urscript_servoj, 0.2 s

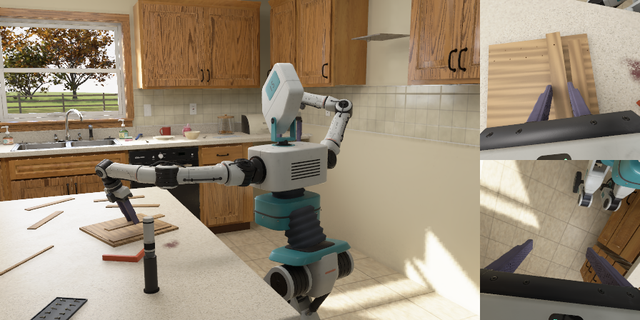R joints -13 135 36 91 -44 103 -154, 382 -333 312, 0 0 -100, 1 100 0, 128. L joints 119 83 -120 62 -63 97 -101, 386 570 59, 5 -42 -91, -99 -15 2, 37. Torso joints 206. Base. Camera -1280 1255 594, 79 -59 -16, -60 -80 -1
servoj([-0.2197, 2.3622, 0.6303, 1.5859, -0.7725, 1.7901, -2.6807]) # right
rq_move(0) # right
servoj([2.0767, 1.4532, -2.0872, 1.0870, -1.0939, 1.6946, -1.7645]) # left
rq_move(182) # left
set_torso([0.206])
set_base([0.000, 0.000, 0.0000])

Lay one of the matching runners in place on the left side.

servoj([2.0378, 1.4652, -2.0950, 1.0661, -1.0765, 1.6667, -1.8428]) # left
rq_move(254) # left
set_base([0.000, 0.000, 0.0001])
